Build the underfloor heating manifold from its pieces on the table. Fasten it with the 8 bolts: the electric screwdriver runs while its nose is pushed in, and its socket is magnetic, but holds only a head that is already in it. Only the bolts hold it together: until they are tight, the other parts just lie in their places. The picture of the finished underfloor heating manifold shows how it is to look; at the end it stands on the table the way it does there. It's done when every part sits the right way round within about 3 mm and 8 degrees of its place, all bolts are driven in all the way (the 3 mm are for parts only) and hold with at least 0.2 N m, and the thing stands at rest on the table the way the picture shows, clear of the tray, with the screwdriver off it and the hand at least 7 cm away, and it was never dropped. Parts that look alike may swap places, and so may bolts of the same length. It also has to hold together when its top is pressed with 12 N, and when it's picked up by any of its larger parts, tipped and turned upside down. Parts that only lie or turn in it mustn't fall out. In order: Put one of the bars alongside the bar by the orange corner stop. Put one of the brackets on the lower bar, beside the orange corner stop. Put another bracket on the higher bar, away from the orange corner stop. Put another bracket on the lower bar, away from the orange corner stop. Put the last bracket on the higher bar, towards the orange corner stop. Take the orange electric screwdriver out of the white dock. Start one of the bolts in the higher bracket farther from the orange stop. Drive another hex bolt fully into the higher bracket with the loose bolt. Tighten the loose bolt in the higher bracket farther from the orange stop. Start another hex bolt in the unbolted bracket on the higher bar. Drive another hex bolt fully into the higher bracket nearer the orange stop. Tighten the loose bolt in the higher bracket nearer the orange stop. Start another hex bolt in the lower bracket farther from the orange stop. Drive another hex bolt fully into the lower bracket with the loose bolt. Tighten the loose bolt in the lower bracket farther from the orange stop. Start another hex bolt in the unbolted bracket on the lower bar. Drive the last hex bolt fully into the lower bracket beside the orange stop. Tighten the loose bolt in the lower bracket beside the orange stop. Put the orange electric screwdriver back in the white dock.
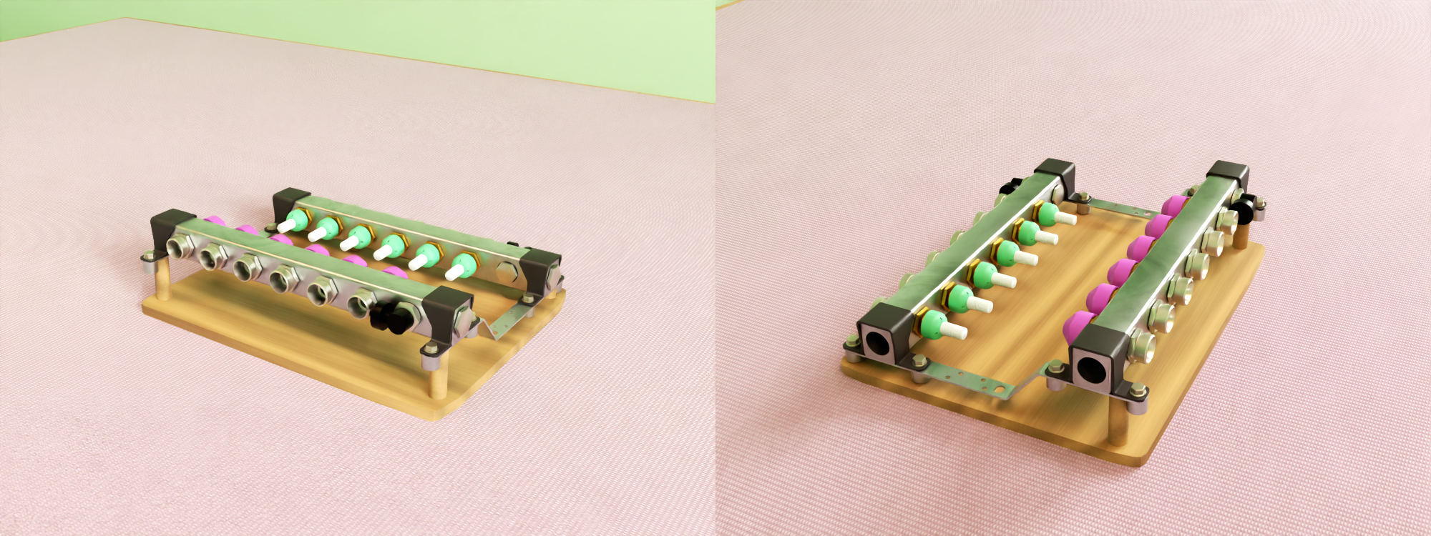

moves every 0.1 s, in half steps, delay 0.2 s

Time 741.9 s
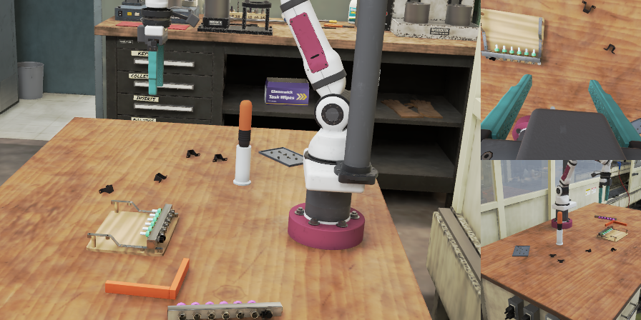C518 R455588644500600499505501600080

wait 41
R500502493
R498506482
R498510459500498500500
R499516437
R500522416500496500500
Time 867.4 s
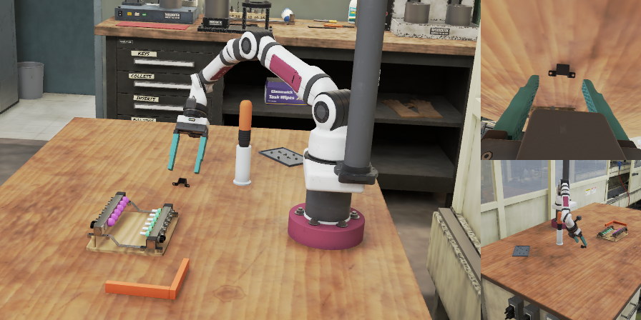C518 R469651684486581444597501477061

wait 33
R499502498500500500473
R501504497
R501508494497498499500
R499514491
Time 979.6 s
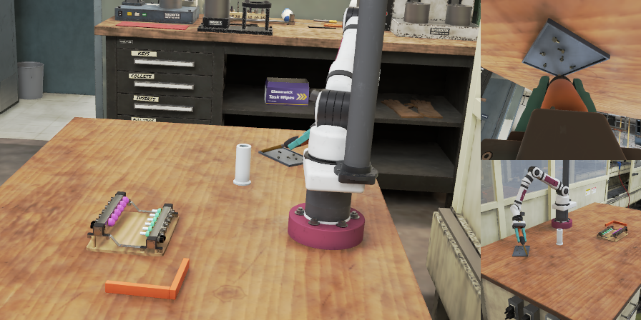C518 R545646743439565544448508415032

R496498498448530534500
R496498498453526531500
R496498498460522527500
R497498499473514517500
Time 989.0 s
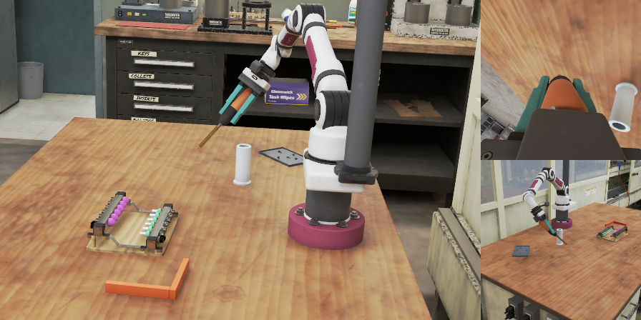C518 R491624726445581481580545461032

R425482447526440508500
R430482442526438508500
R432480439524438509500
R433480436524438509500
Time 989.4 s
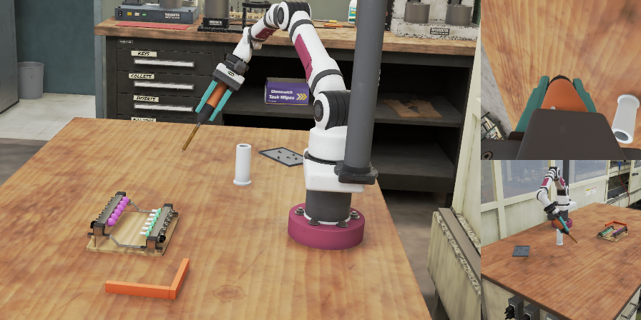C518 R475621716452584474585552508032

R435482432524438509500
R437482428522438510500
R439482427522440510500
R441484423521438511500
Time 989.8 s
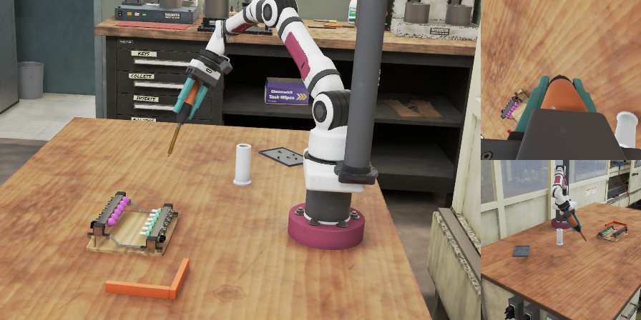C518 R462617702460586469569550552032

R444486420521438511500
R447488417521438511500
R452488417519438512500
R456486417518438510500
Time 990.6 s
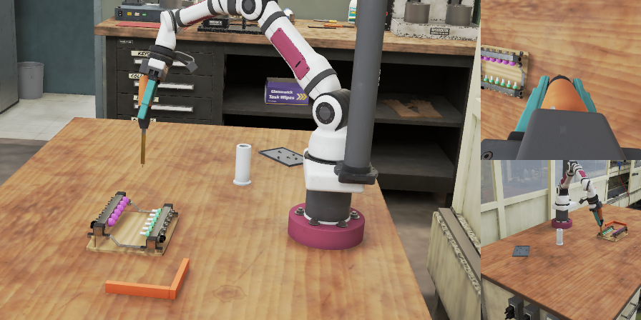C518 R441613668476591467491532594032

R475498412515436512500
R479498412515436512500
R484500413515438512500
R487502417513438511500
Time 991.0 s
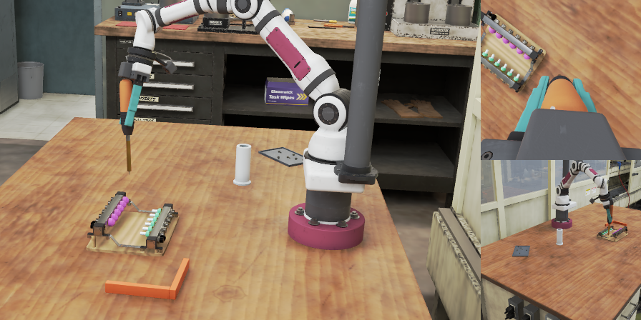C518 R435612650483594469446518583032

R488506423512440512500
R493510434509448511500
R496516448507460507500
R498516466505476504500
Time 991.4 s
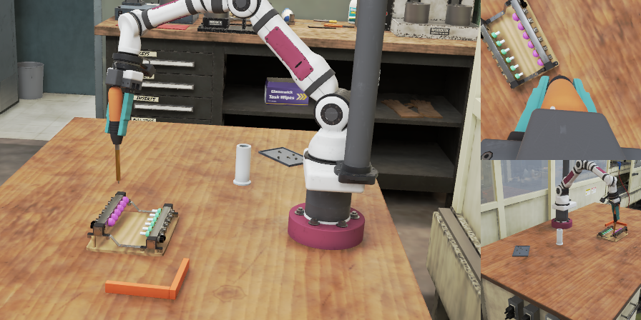C518 R432614633488596473415505553032

R500514484501488502500
R500506496
hold
R500498500
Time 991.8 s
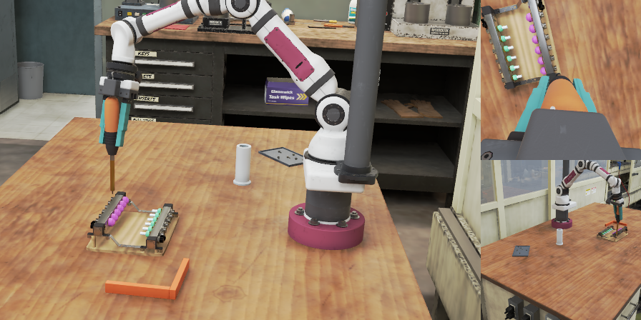C518 R432617627490596474408501539032

hold
hold
hold
hold
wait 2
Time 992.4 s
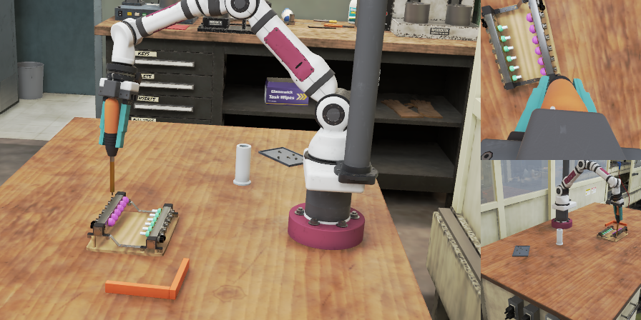C518 R432617627490596473408501539032

hold
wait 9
R500500500
R501504502
R501506502
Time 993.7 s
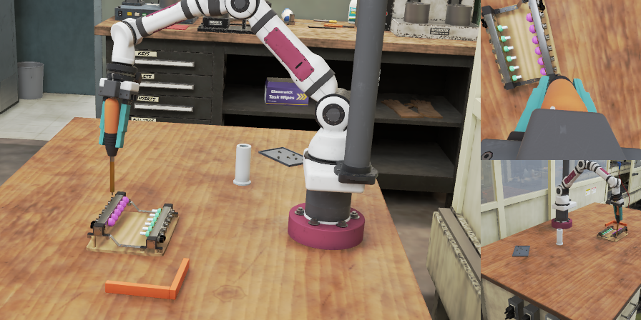C518 R432617627490596473408501539032

R500510504
R500512504
R501510502
R500508500
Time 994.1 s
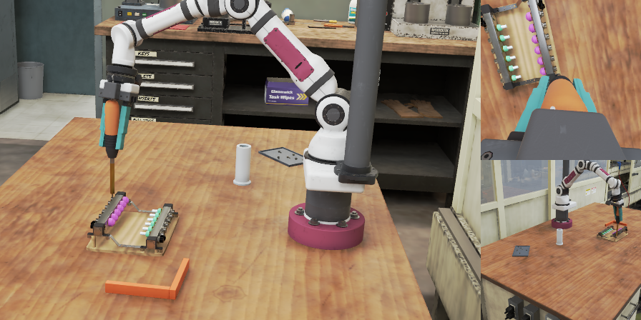C518 R432619627490596473408501539032

R500506500
hold
hold
hold
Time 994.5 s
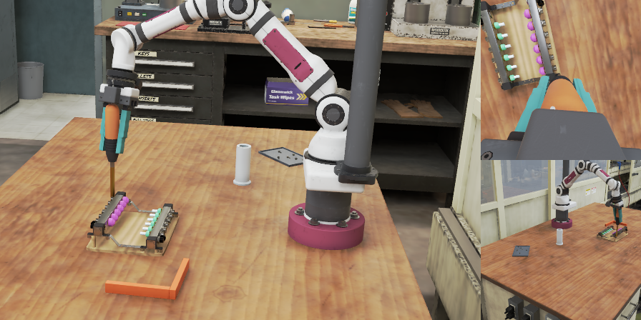C518 R432621628490596473408501539032

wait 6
R501500497
hold
R501500494
hold
hold
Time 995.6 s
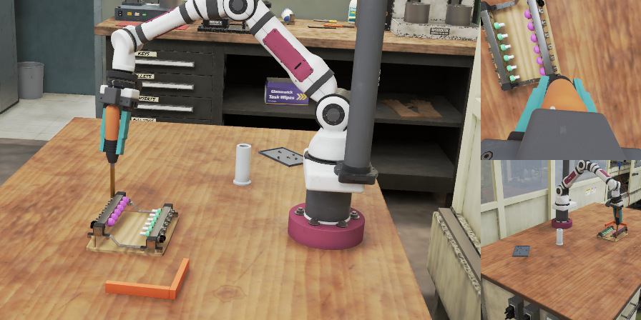C518 R432621627490596473408501539032

R499498503
R500498504
R498498501
hold
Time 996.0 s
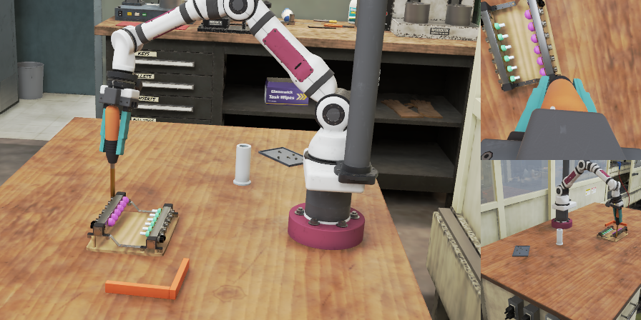C518 R432621627490596473408501539032

R502498499
R504498502501500502500
R498498501
hold
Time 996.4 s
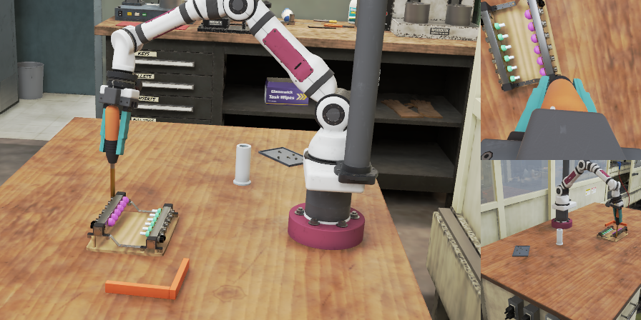C518 R432621627490596474408501539032

R501500497
R504500500
R501500502
hold
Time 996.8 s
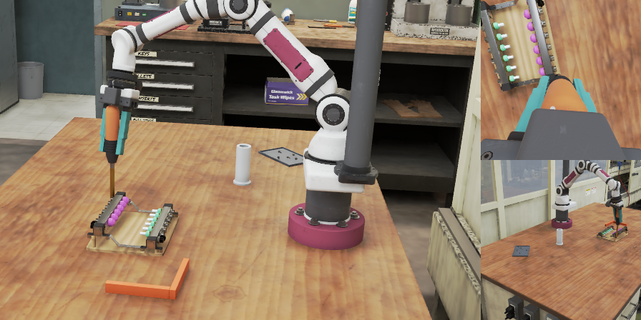C518 R432621627489596474408500539032

R501500497
R501500494
R502500499
R499500503
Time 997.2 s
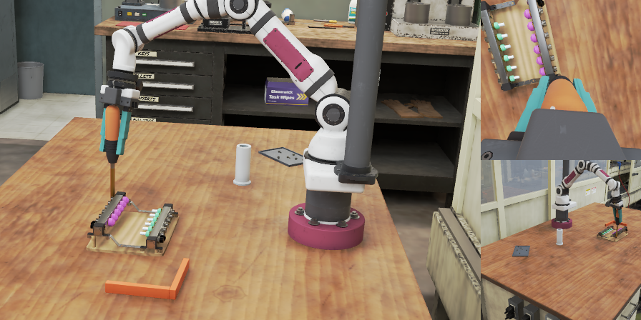C518 R432621627489596474408500539032

R497500499
hold
R503500501
hold
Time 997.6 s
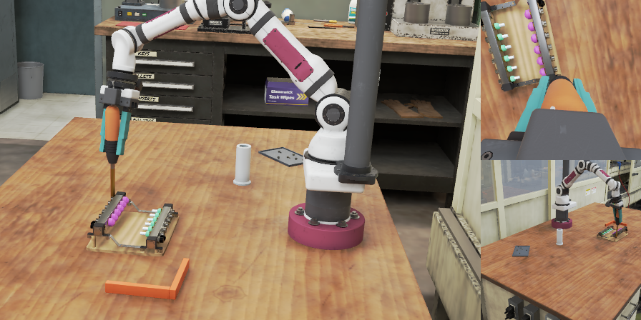C518 R432621627490596474408501539032

R498500501
R494502499
R499500498
R504500500
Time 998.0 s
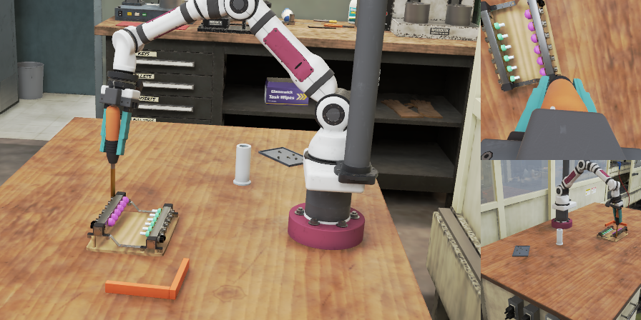C518 R432621627490596474408501539032

R503500501
R498500501
hold
hold
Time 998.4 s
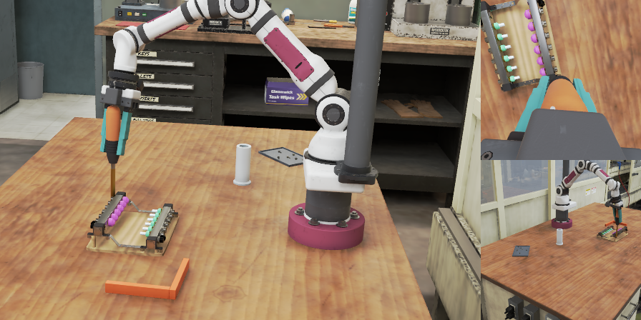C518 R432621627490596474408501539032

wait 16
R500502500
R500504500
R500506500
R500508500
R498508501
R498508501
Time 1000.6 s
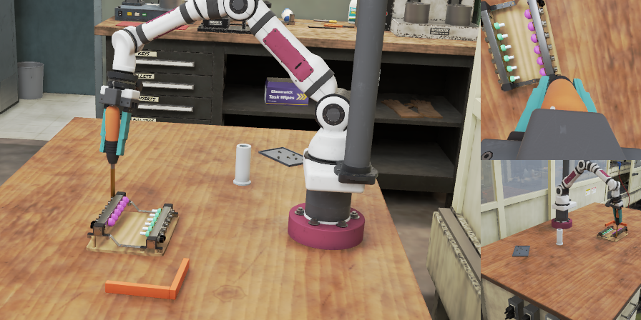C518 R432622627490596474408501539032

hold
R500506500
hold
hold
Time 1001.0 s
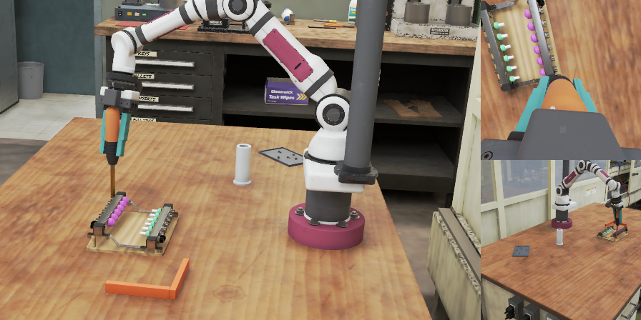C518 R432622627490596473408501539032

R500506500
hold
hold
hold
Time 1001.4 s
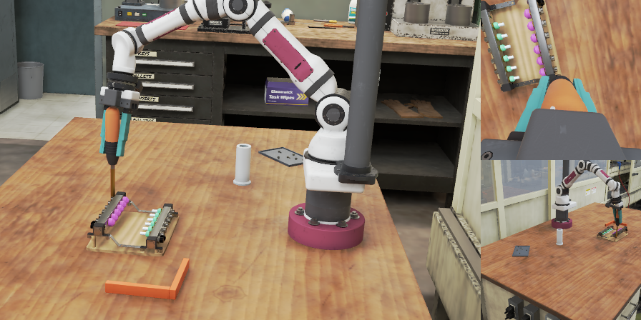C518 R432622627490596473408501539032

hold
R500508500
hold
hold
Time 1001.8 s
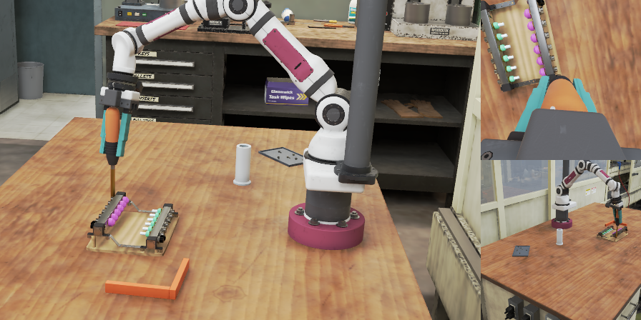C518 R432622627490596474408501539032

R501506502
hold
hold
R499508503
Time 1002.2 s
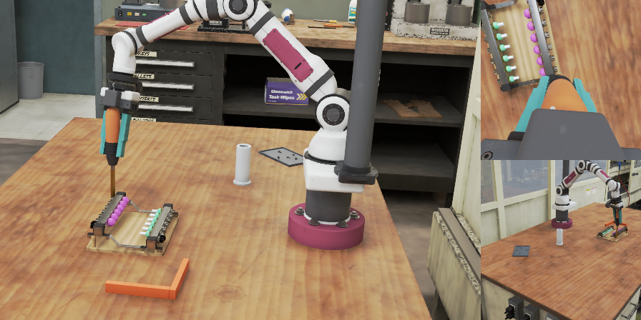C518 R432623627489596473408501539032

hold
hold
hold
hold
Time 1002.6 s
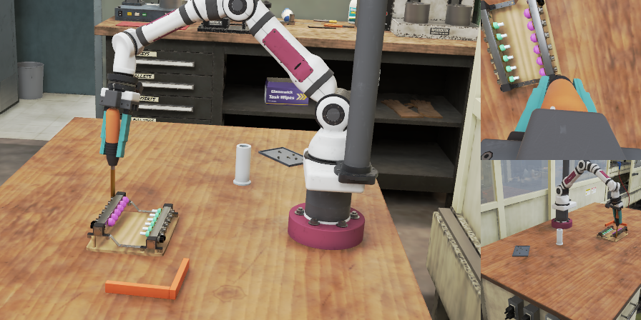C518 R432623627490596473408501539032

R501506502
hold
hold
hold
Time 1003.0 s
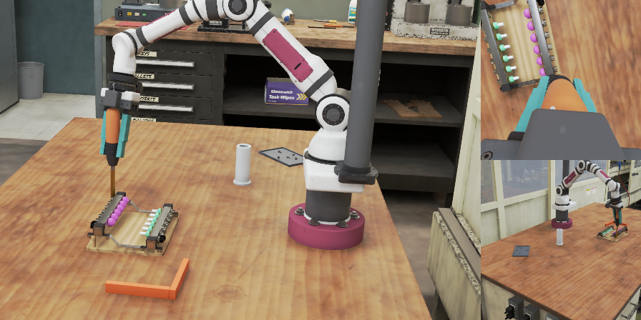C518 R432623627489596473408501539032

hold
hold
hold
hold
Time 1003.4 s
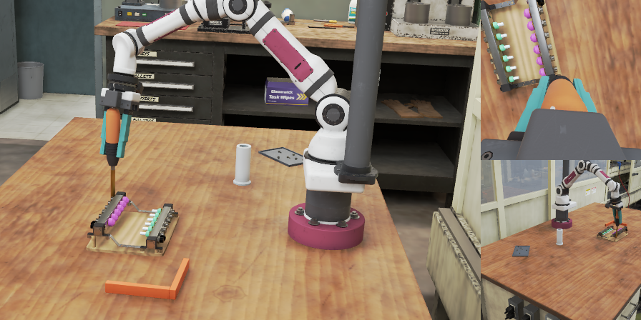C518 R432623627489596473408501539032

R501506502
hold
hold
hold
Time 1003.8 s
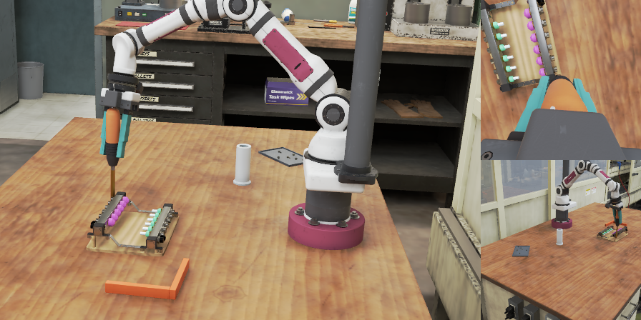C518 R432623627489596473408501539032

R501502502
R498498501
R500498500
R500500500
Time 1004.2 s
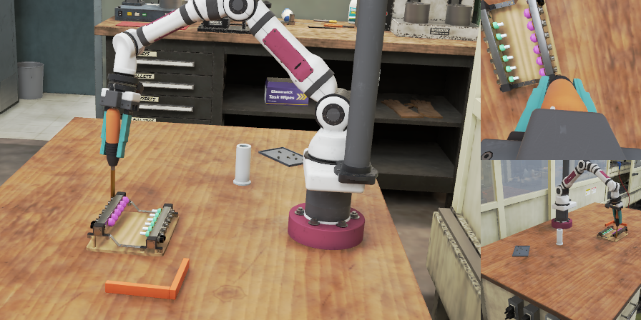C518 R432623627489596473408501539032

hold
hold
hold
hold
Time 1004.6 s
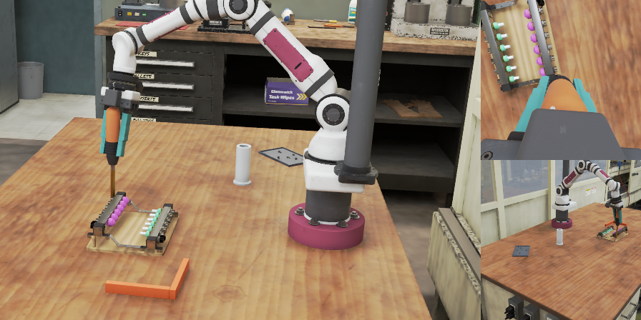C518 R432622627489596473408501539032

hold
hold
hold
hold
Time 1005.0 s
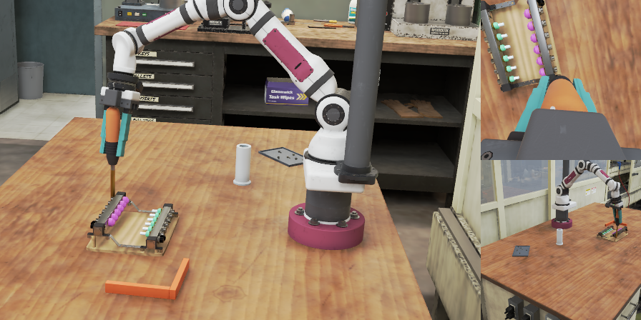C518 R432622627489596473408501539032

hold
R500500500502496499500
R500498500502494499500
R500496500500492500500
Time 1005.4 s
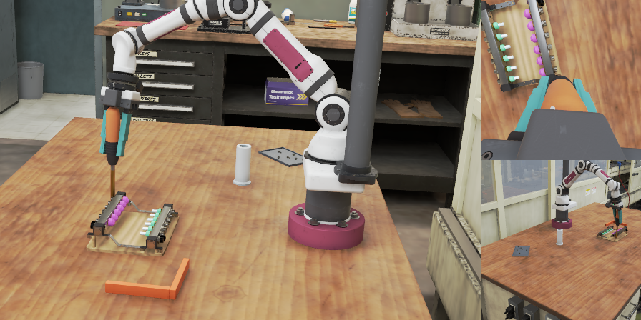C518 R432622627490596473408501539032

R501494502500492500500
R500494500500496500500
R500492500500502500500
R500492500500504500500
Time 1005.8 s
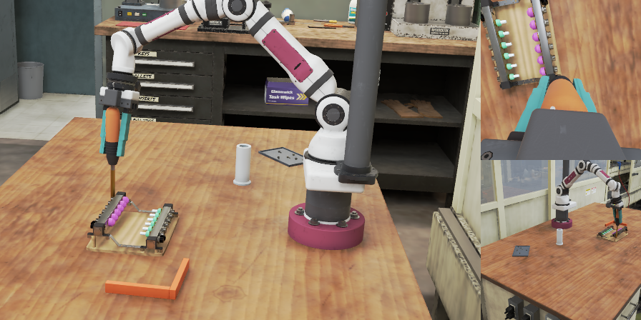C518 R432622627491596473406501534032

R500492500500504500500
hold
hold
hold
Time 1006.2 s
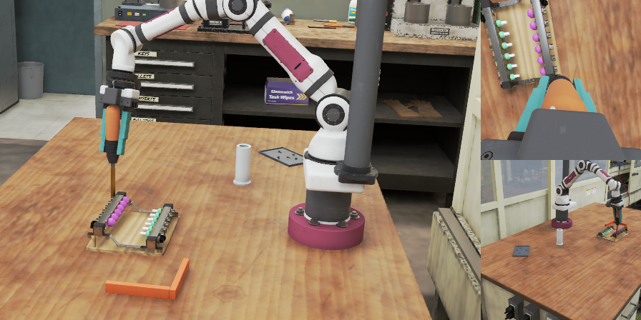C518 R432621627491596473407501536032

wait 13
R500496500
R500490500
R501478502
R501468502
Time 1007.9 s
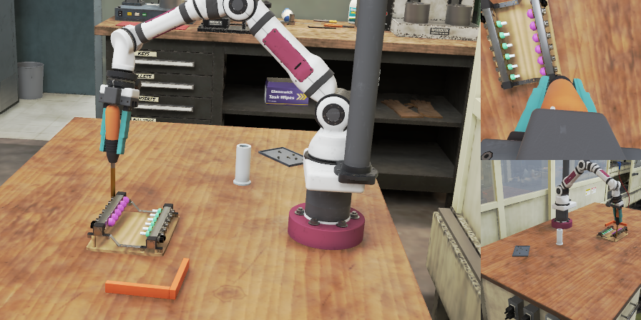C518 R432620627491596473407501536032

R507464500
R520470497
R531484497
R537496496
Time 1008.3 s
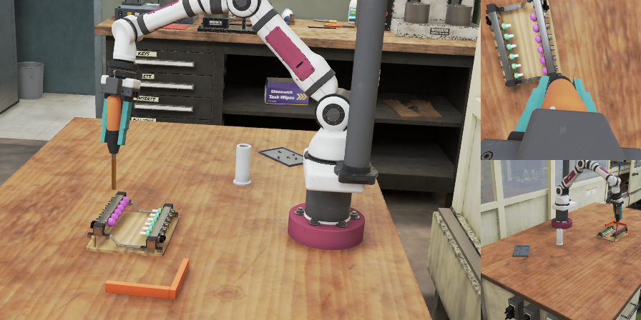C518 R434614627490596473407501536032

R536506497
R527516498
R515524498
R506526499
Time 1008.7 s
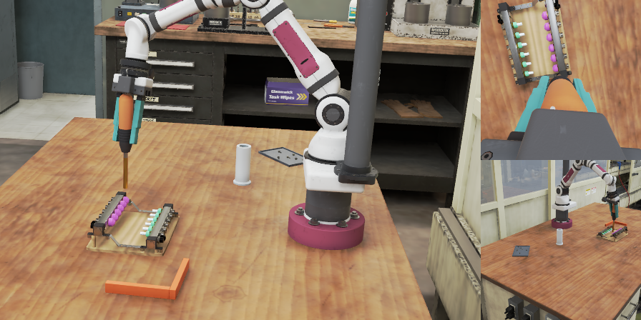C518 R441615626490596473407501536032

R503522501
R500516500
R500510500
R500506500
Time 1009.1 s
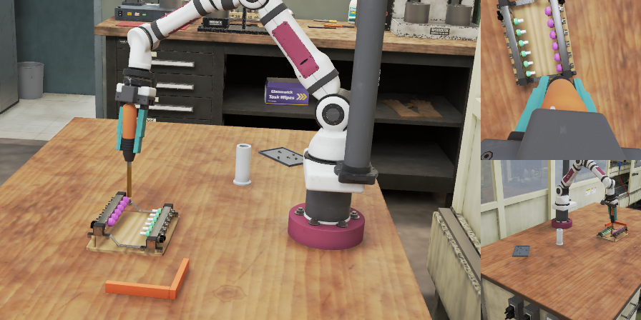C518 R441620626491596473407501536032

R500504500
R500504500
R500504500
R500506500
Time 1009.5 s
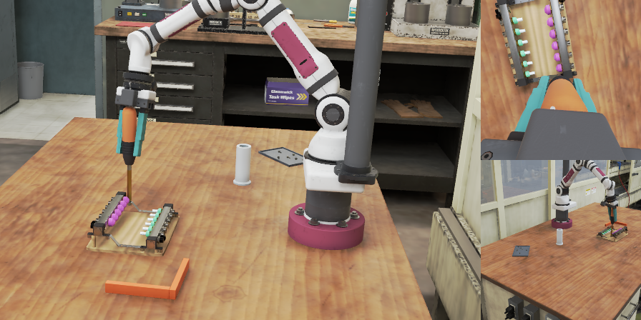C518 R442622626491596473407501536032

R499508498
R499508498
R500508500
R500508500
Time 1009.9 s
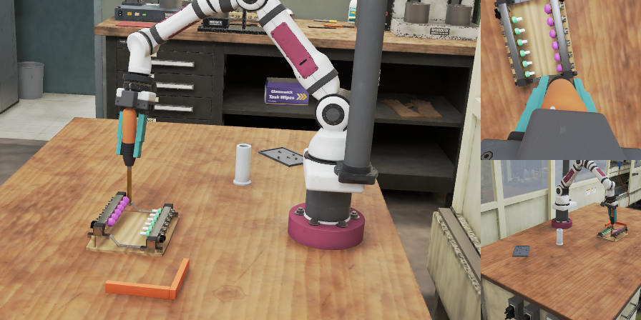C518 R441622626491596474407501536032

hold
hold
hold
hold
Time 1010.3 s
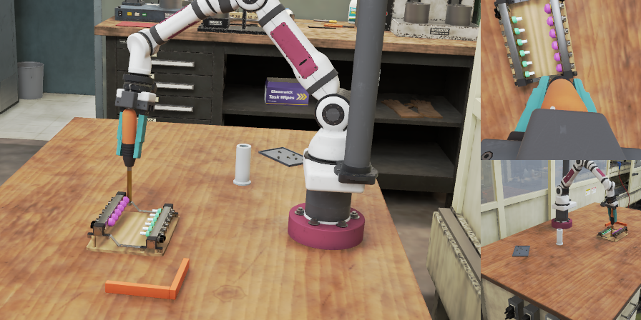C518 R442623626491596473407501536032

hold
hold
hold
hold
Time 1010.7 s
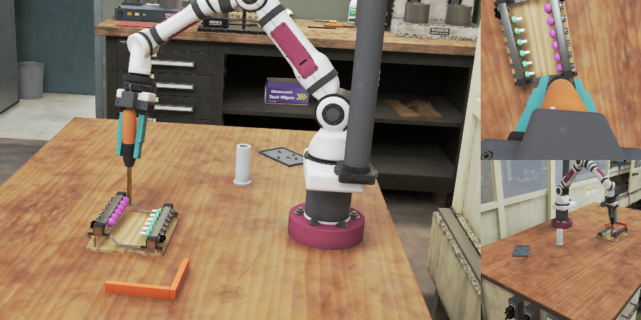C518 R442623626491596473407501536032

hold
R500506500
hold
hold
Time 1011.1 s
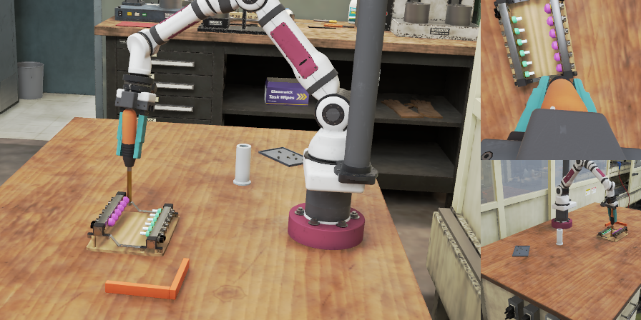C518 R442623626491596473407501536032

hold
hold
hold
hold
